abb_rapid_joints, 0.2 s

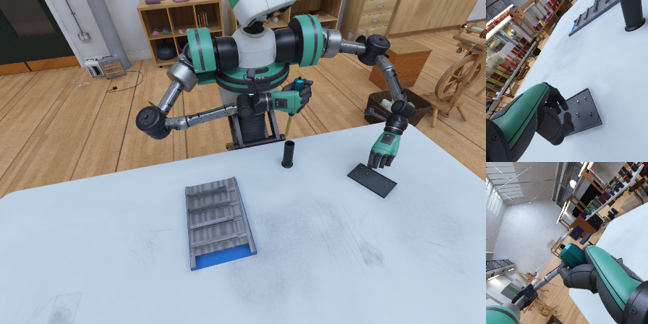R joints 58 47 -66 135 73 -8 79, 315 116 325, -47 88 4, 88 46 9, 0, tips 35 64 103, 20 37 72, 5 36 73, -9 32 70, -21 29 69. L joints 26 81 -34 102 111 -42 -57, 482 340 45, 12 -5 -99, -58 80 -11, 0, tips 18 -37 107, 18 -57 108, 6 -44 74, -10 -40 66, -21 -39 60. Torso joints 212. Base. Camera 958 -240 694, -69 13 -71, 23 97 -5
T_ROB_R: MoveAbsJ [57.8,46.8,-65.9,135.3,73.4,-8.3,78.7], vmax, fine, tool0;
T_ROB_R: g_MoveTo 0.0;
T_ROB_R: Set_thumb [35.5,63.8,102.6];
T_ROB_R: Set_index [19.8,36.8,72.2];
T_ROB_R: Set_middle [5.5,36.3,72.7];
T_ROB_R: Set_ring [-9.1,31.6,70.2];
T_ROB_R: Set_little [-20.8,29.2,68.6];
T_ROB_L: MoveAbsJ [26.0,81.0,-33.6,101.6,111.3,-41.8,-56.7], vmax, fine, tool0;
T_ROB_L: g_MoveTo 0.0;
T_ROB_L: Set_thumb [17.7,-36.8,106.5];
T_ROB_L: Set_index [18.4,-57.3,107.8];
T_ROB_L: Set_middle [6.5,-43.5,74.4];
T_ROB_L: Set_ring [-9.6,-40.2,66.1];
T_ROB_L: Set_little [-21.3,-38.8,59.7];
Set_torso [212.4];
Set_base [0.0,0.0,0.0];

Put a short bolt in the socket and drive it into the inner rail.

T_ROB_R: MoveAbsJ [56.9,46.6,-65.0,135.3,74.6,-9.2,77.1], vmax, fine, tool0;
T_ROB_R: Set_thumb [33.5,74.0,96.3];
T_ROB_R: Set_index [20.1,43.0,51.4];
T_ROB_R: Set_middle [4.5,43.4,49.7];
T_ROB_R: Set_ring [-9.8,41.9,46.4];
T_ROB_R: Set_little [-21.0,38.1,44.5];
T_ROB_L: MoveAbsJ [31.0,77.2,-35.5,96.5,114.9,-51.2,-68.7], vmax, fine, tool0;
T_ROB_L: Set_thumb [17.8,-36.7,106.6];
T_ROB_L: Set_index [19.0,-57.1,107.8];
T_ROB_L: Set_middle [6.4,-43.7,73.7];
T_ROB_L: Set_little [-21.2,-38.8,59.8];
Set_torso [213.2];
